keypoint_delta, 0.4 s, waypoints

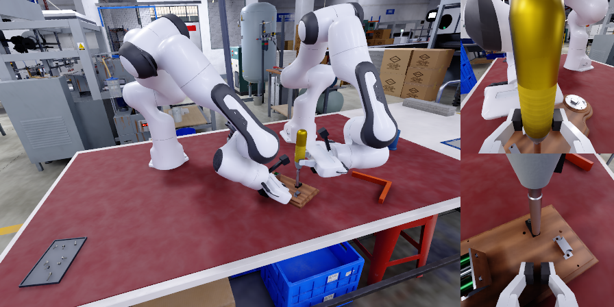R 164 488 694, 79 57 23, 28 0 -96, 8. L 222 383 711, -100 -1 -1, -1 0 100, 34. Camera 519, -2 44 90, 100 6 0

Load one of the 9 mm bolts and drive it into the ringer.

R500501500499500505501500496 L501502500500501466499500533
